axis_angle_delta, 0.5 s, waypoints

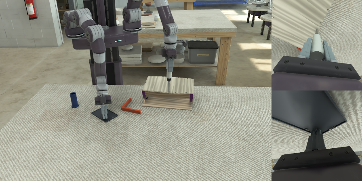R 466 -90 21, 52 -4 -85, 8 100 0, 4. L 456 310 270, -1 -1 -100, 100 -9 -1, 34. Base. Camera 1728 -164 841, -87 18 -46, 23 97 -4

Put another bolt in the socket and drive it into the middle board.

right position: 0.0 0.0 -0.1; rotation: -0.17 0.96 0.21 0.2; gripper: 0.7
left position: 0.0 0.0 -0.3; rotation: 0.42 -0.90 -0.09 0.2; gripper: 2.5
